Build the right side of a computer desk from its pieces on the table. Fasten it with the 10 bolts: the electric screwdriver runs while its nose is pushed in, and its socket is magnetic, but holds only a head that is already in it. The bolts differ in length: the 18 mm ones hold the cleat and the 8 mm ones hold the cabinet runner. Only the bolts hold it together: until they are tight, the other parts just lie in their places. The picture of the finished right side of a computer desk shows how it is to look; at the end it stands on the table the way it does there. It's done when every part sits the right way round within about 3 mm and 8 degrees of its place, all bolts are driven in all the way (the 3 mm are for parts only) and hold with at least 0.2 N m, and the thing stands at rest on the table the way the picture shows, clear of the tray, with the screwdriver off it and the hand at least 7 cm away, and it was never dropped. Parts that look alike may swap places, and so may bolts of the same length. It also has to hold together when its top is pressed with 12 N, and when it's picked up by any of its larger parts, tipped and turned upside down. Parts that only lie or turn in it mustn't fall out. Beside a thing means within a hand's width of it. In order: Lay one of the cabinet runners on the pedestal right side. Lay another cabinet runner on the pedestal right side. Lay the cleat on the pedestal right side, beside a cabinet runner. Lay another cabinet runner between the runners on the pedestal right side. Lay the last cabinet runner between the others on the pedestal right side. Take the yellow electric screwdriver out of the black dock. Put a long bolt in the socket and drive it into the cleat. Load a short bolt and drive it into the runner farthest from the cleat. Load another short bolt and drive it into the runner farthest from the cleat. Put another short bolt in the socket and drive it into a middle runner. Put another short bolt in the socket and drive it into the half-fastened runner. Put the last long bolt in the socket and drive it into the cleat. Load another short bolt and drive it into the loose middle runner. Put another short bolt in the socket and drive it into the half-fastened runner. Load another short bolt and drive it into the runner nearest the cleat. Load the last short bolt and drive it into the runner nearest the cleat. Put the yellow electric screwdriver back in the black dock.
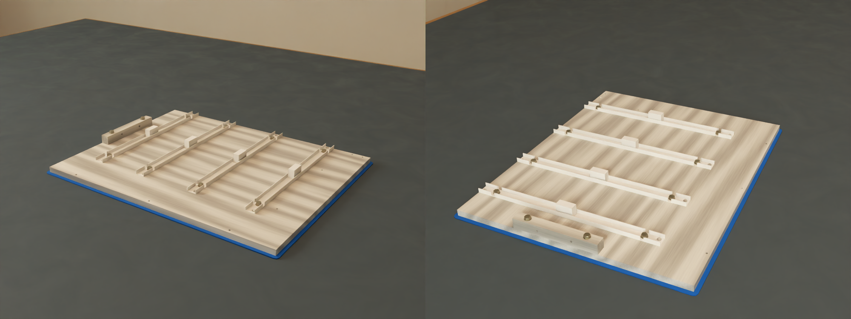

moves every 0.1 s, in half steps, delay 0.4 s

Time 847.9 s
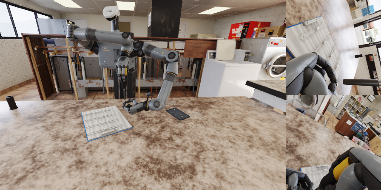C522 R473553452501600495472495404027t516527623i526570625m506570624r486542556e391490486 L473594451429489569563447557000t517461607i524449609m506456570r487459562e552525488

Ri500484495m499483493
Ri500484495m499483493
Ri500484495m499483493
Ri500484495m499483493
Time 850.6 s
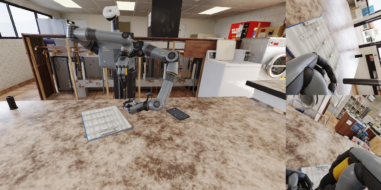C522 R473553452501600495472495404027t517527623i526570624m506570624r486542556e391490486 L473594451429489569563447557000t517461607i524449609m506456570r487459562e552525488

Ri500484496m499483493
Ri500483495m499483493
Ri500483495m499483493
Ri500483495m499483493
Ri500484495m499483493
Ri500484495m499483493
Rt504534486i500484496m499483493
Ri500484496m499483493
Ri500484496m499483493
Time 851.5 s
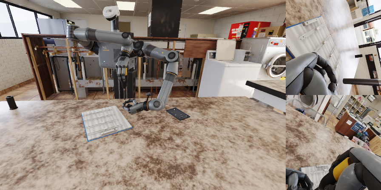C522 R473553452501600495472495404027t517527623i526570624m506570624r486542556e391490486 L473594451429489569563447557000t517461607i524449609m506456570r487459562e552525488

Ri500483495m499483493
Ri500483495m499483493
Ri500483495m499483493
Ri500484496m499483493
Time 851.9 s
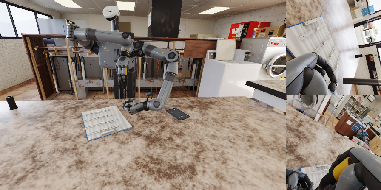C522 R473553452501600495472495404027t517527623i526570624m506570624r486542556e391490486 L473594451429489569563447557000t517461607i524449609m506456570r487459562e552525488

Ri500484496m499483493
Ri500484496m499483493
Ri500483495m499483493
Ri500483495m499483493
Ri500483495m499483493
Ri500484495m499483493
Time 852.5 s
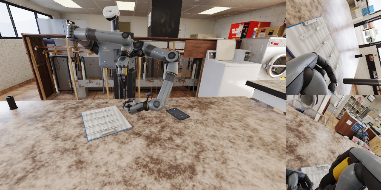C522 R473553452501600495472495404027t517527623i526570624m506570624r486542556e391490486 L473594451429489569563447557000t517461607i524449609m506456570r487459562e552525488

Ri500484495m499483493
Ri500484496m499483493
Ri500484496m499483493
Ri500484496m499483493
Ri500483495m499483493
Ri500483495m499483493
Ri500483495m499483493
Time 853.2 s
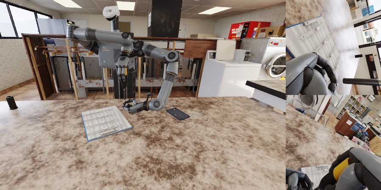C522 R473553452501600495472495404027t517527623i526570624m506570624r486542556e391490486 L473594451429489569563447557000t517461607i524449609m506456570r487459562e552525488

Ri500484496m499483493
Ri500484496m499483493
Ri500484496m499483493
Ri500483495m499483493
Ri500483495m499483493
R503502504i500483495m499483493
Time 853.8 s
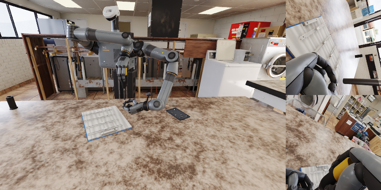C522 R473553452501600495472495404027t517527623i526570624m506570624r486542556e391490486 L473594451429489569563447557000t517461607i524449609m506456570r487459562e552525488

R510510507i500484495m499483493
R512512508i500484496m499483493
R506510505i500484496m499483493
R501506503i500484496m499483493 L500498500
R497502501i500483495m499483493
Ri500483495m499483493
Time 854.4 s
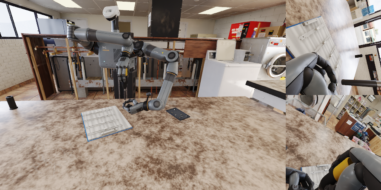C522 R474554452501600495472495404027t517527623i526570624m506570624r486542556e393491486 L473594451429489569563447557000t517461607i524449609m506456570r487459562e552525488

R499500497i500483495m499483493
R502500501500496500500i500484495m499483493
R502500505500490500500i500484495m499483493
R497498505498486499500i500484496m499483493
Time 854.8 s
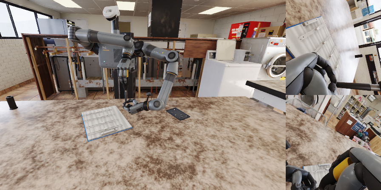C522 R474556453501600494472495404027t517527623i526570624m506570624r486542556e393491485 L473594451429489569563447557000t517461607i524449609m506456570r487459562e553525488

R494498504500486500500i500484496m499483493
R496498500500490500500i500484496m499483493
R502498496500494500500i500484495m499483493
R504498500i500484495m499483493
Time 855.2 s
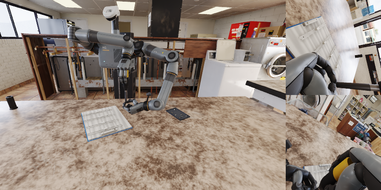C522 R475556453501600494477495403027t517527623i526570624m506570624r486542556e391491485 L473594451429489569563447557000t517461607i524449609m506456570r487459562e552525488

R503500504500502500500i500483495m499483493
R498498504500506500500i500484496m499483493
R494498499500510500500i500484496m499483493
R499498497500512500500i500484496m499483493
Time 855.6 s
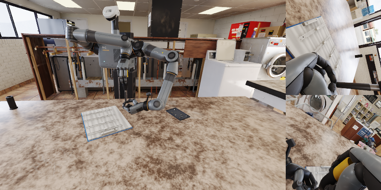C522 R474556453502600495483495402027t517527623i526570624m506570624r486542556e390491485 L473594451429489569563447557000t517461607i524449609m506456570r487459562e552525488

R505498498499514502500i500484496m499483493
R505498503499516502500i500484495m499483493
R501498507500516500500i500483495m499483493
R496498503498514499500i500484495m499483493
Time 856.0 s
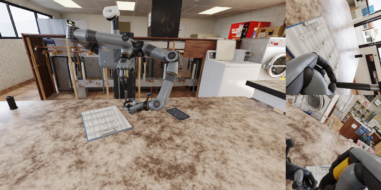C522 R474556453502600495478495403027t517527623i526570624m506570624r486542556e391491485 L473594451429489569563447557000t517461607i524449609m506456570r487459562e552525488

R495498497498512499500i500484496m499483494
R497498496500510500500i500484496m499483494
R504500500500506500500i500484496m499483493
R505500503i500483496m499483493
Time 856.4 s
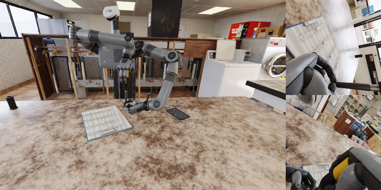C522 R475556453501600494467495406027t517527623i526570624m506570624r486542556e395491486 L473594451429489569563448557000t517461607i524449609m506456570r487459562e552525488

R497500505i500483495m499483493 L499498502t500499499
R495500502500496500500i500483495m499483493
R497500496500492500500i500483495m499483493
R499502497500488500500i500484496m499483493
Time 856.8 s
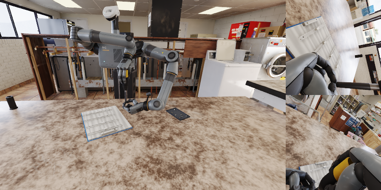C522 R475556453500600494461495408027t517527623i526571624m506570624r486542556e397491486 L473594451429489569563447557000t517461607i524449609m506456570r487459562e552525488

R499502502500484500500i500484495m499483493e483508498
R500502504500488500500i500484495m499483493 Le498496495
R500500504500494500500i500484495m499483493
R499498502i500484496m499483493
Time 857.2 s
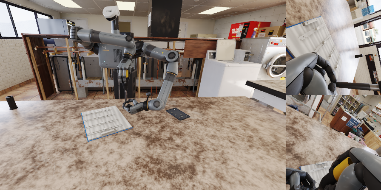C522 R474556453501600494465494407027t517527623i526570624m506570624r486542556e395491486 L473594451429489569563447557000t517461607i524449609m506456570r487459562e552525488

R497498501i500484496m499483493
R498492499i500484496m499483493
R500488500i500483496m499483493
R498484499i500483496m499483493
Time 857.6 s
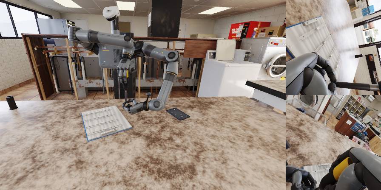C522 R474556453501600494472494404027t517527623i526570624m506570624r486542556e393492485 L473594451429489569563447557000t516461607i524449609m506456570r487459562e552525487

R496482498i500483495m499483493
R496486498i500483495m499483493 Lt501499500
R496490498i500483495m499483493 L500502500
Ri500484495m499483493
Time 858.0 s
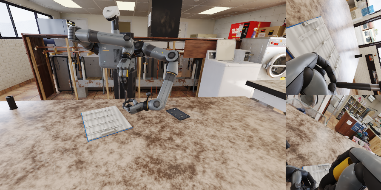C522 R474556453501600494472495404027t517527623i526570624m506570624r486542556e393491485 L473593451429489569564448557000t516461607i524450609m506456570r487459562e552525487

Ri500484495m499483493 L499500502
Ri500484495m499483493
Ri500484496m499483493 Lt500499500
Ri500484496m499483493
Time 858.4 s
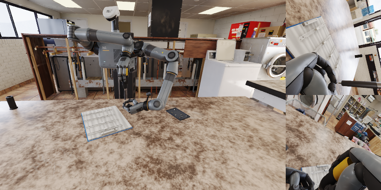C522 R473553452501600494472494404027t517527623i526570625m506570624r486542556e392490486 L473594451429489569563447557000t517461607i524450608m506456570r487459562e552525487

Ri500484496m499483493
Ri500483495m499483493
Ri500483495m499483493
Ri500483495m499483493
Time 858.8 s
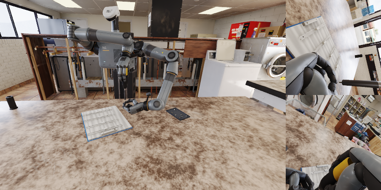C522 R473553452501600494472494404027t517527623i526570624m506570624r486542556e392490486 L473594451429489569563447557000t517460607i524451608m506456570r487459562e552525487

Ri500484495m499483493
Ri500484495m499483493
Ri500484496m499483493
Ri500484496m499483493
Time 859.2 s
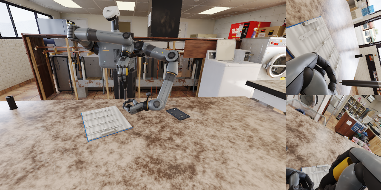C522 R473553452501600494472494404027t517527623i526570624m506570624r486542556e392490486 L473594451429489569563447557000t517460607i524451608m506456570r487459562e552525487

Ri500484496m499483493
Ri500483495m499483493
Ri500483495m499483493
Ri500483495m499483493
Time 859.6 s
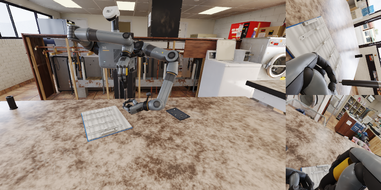C522 R473553452501600494472494404027t517527623i526570624m506570624r486542556e392490486 L473594451429489569563447557000t517460607i524451608m506456570r487459562e552525487

Ri500484496m499483493
Ri500484496m499483493
Ri500484496m499483494
Ri500483495m499483493
Ri500483495m499483493
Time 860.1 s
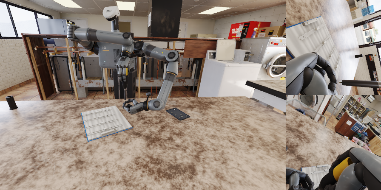C522 R473553452501600494472494404027t517527623i526570624m506570624r486542556e392490486 L473594451429489569563447557000t517460607i524451608m506456570r487459562e552525487

Ri500483495m499483493
Ri500483496m499483493
Ri500483496m499483493
Ri500483495m499483493
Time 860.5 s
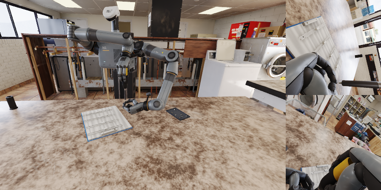C522 R473553452501600494472494404027t517527623i526570624m506570624r486542556e392490486 L473594451429489569563447557000t517460607i524451608m506456570r487459562e552525487

Ri500483495m499483493
Ri500483495m499483493
Ri500484495m499483493
Ri500484495m499483493
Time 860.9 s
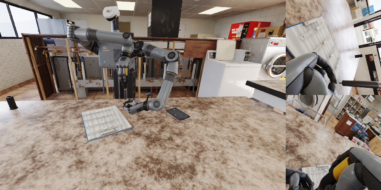C522 R473553452501600494472494404027t517527623i526570625m506570624r486542556e392490486 L473594451429489569563447557000t517460607i524451608m506456570r487459562e552525487

Ri500484495m499483493
Ri500484496m499483493
Ri500484496m499483493
Ri500484496m499483493
Ri500483495m499483493
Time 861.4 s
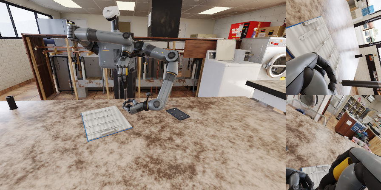C522 R473553452501600494472494404027t517527623i526570624m506570624r486542556e392490486 L473594451429489569563447557000t517460607i524451608m506456570r487459562e552525487

Ri500483495m499483493
Ri500483495m499483493
Ri500483496m499483493
Ri500483496m499483493
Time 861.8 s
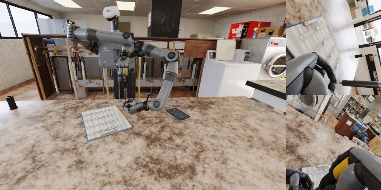C522 R473553452501600494472494404027t517527623i526571624m506570624r486542556e392490486 L473594451429489569563447557000t517460607i524451608m506456570r487459562e552525487

Ri500483495m499483493
Ri500483495m499483493
Ri500483495m499483493
Ri500484495m499483493
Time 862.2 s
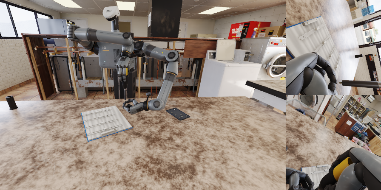C522 R473553452501600494472494404027t517527623i526570625m506570624r486542556e392490486 L473594451429489569563447557000t517460607i524451608m506456570r487459562e552525487

Ri500484495m499483493
Ri500484495m499483493
Ri500484496m499483493
Ri500484496m499483493
Ri500484496m499483493
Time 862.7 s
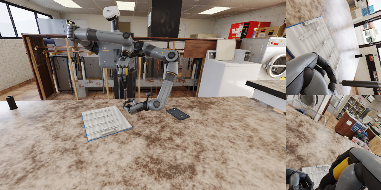C522 R473553452501600494472494404027t517527623i526570624m506570624r486542556e392490486 L473594451429489569563447557000t517460607i524451608m506456570r487459562e552525487

Ri500483495m499483493
Ri500483495m499483493
Ri500483495m499483493
Ri500483496m499483493
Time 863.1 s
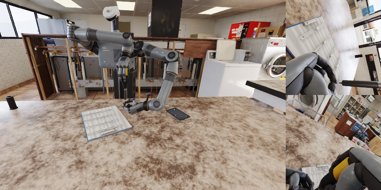C522 R473553452501600494472494404027t517527623i526571625m506570624r486542556e392490486 L473594451429489569563447557000t517460607i524451608m506456570r487459562e552525487

Ri500483496m499483493
Ri500483495m499483493
Ri500483495m499483493
Ri500483495m499483493
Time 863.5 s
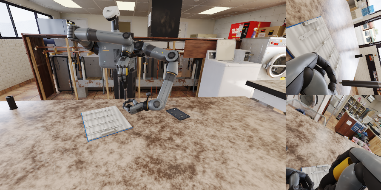C522 R473553452501600494472494404027t517527623i526570624m506570624r486542556e392490486 L473594451429489569563447557000t517460607i524451608m506456570r487459562e552525487

Ri500484495m499483493
Ri500484495m499483493
Ri500484495m499483493
Ri500484496m499483493
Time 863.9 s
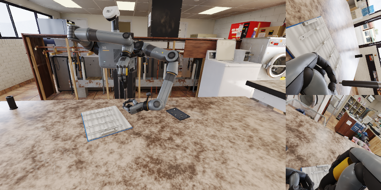C522 R473553452501600494472494404027t517527623i526570625m506570624r486542556e392490486 L473594451429489569563447557000t517460607i524451608m506456570r487459562e552525487

Ri500484496m499483493
Ri500484496m499483493
Ri500483495m499483493
Ri500483495m499483493
Ri500483495m499483493
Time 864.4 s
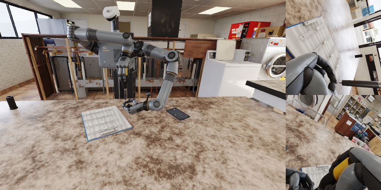C522 R473553452501600494472494404027t517527623i526570624m506570624r486542556e392490486 L473594451429489569563447557000t517460607i524451608m506456570r487459562e552525487

Ri500483496m499483493
Ri500483496m499483493
Ri500483495m499483493
Ri500483495m499483493
Ri500483495m499483493
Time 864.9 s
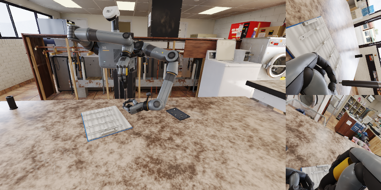C522 R473553452501600494472494404027t517527623i526570624m506570624r486542556e392490486 L473594451429489569563447557000t517460607i524451608m506456570r487459562e552525487

Ri500484495m499483493
Ri500484495m499483493
Ri500484495m499483493
Ri500484496m499483493
Ri500484496m499483493
Ri500484496m499483493
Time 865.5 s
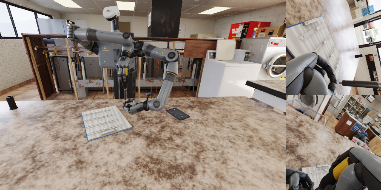C522 R473553452501600494472494404027t517527623i526570625m506570624r486542556e392490486 L473594451429489569563447557000t517460607i524451608m506456570r487459562e552525487

Ri500483495m499483493
Ri500483495m499483493
Ri500483495m499483493
Ri500483496m499483493
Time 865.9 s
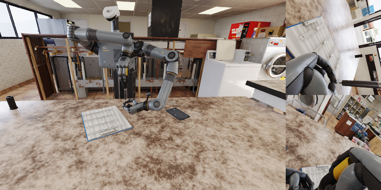C522 R473553452501600494472494404027t517527623i526571625m506570624r486542556e392490486 L473594451429489569563447557000t517460607i524451608m506456570r487459562e552525487

Ri500483496m499483493
Ri500483496m499483493
Ri500483495m499483493
Ri500483495m499483493
Ri500483495m499483493
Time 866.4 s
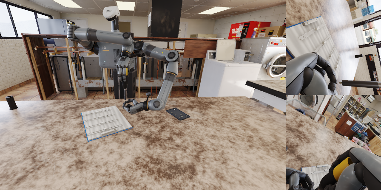C522 R473553452501600494472494404027t517527623i526570625m506570624r486542556e392490486 L473594451429489569563447557000t517460607i524451608m506456570r487459562e552525487

Ri500484495m499483493
Ri500484495m499483493
Ri500484495m499483493
Ri500484496m499483493
Ri500484496m499483493
Ri500484496m499483493
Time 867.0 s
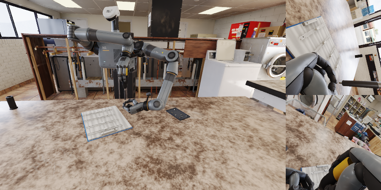C522 R473553452501600494472494404027t517527623i526570625m506570624r486542556e392490486 L473594451429489569563447557000t517460607i524451608m506456570r487459562e552525487

Ri500483495m499483493
Ri500483495m499483493
Ri500483495m499483493
Ri500483495m499483493
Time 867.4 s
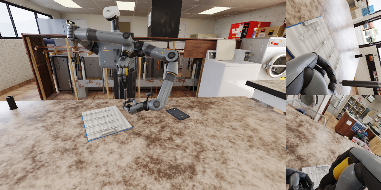C522 R473553452501600494472494404027t517527623i526571625m506570624r486542556e392490486 L473594451429489569563447557000t517460607i524451608m506456570r487459562e552525487

Ri500483496m499483493
Ri500483496m499483493
Ri500483495m499483493
Ri500483495m499483493
R498496499i500483495m499483493 L503500499
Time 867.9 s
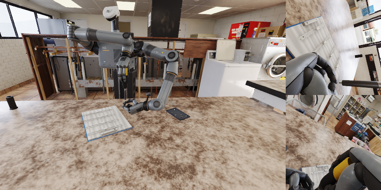C522 R473553452501600494472494404027t517527623i526570624m506570624r486542556e392490486 L473594451429489569563447557000t517460607i524451608m506456570r487459562e552525487

R496486500t505534486i500484495m499483493 L512504490t500501500i500498500m500500501r500501501
R489478499i500484495m499483493 L525508481498500499500t500504500i500494500m500500503r500501503
R465488499i500484495m499483493 L551508482488498492500t500506500i501491500m500500504r500501504
R440504495i500483496m499483493 L576508490477494482500
R421516493502500501500i500483496m499483493 L590508502468492475500m500500502r500500502
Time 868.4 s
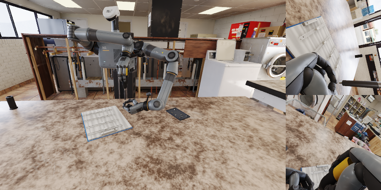C522 R473553452501600494472494404027t517527623i526570625m506570624r486542556e391490486 L473594451429489569563448557000t517460607i524450608m506456570r487459562e552525487

R414522489i500483495m499483493 L596506513461492470500
R414524489i500483495m499483493 L600504518458490466500
R414524489i500483495m499483493 L600504518459490465500
R415522492i500483495m499483493 L600500518461492466500
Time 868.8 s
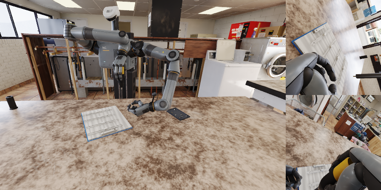C522 R464552451501600494472494404027t517527623i526571625m506570624r486542556e380489486 L486596448426504568557449565000t517466607i525442608m506456574r487460566e556519492

R413522496i500483495m499483493e424514528 L601498520461492466500
R413520496502502501500i500483495m499483493 L600500519462490464500
R413520496i500483495m499483493 L598504519462490464500
R414520494i500483495m499483493 L594508517463492462500
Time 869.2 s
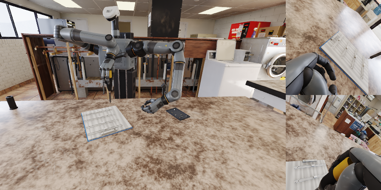C522 R445558448501600494472495404027t517527623i526570625m506570624r486542556e363491490 L509599451428542555539460583001t517466607i525441608m506456575r487460567e562504505

R417522493i500483495m499483493 L591508515463492462500
R420524495i500484495m499483493 L591510515465492463500
R428528496i500483495m499483493 L588514516469492463500
R451534496i500484495m499483493 L573524515473492469500e502498528
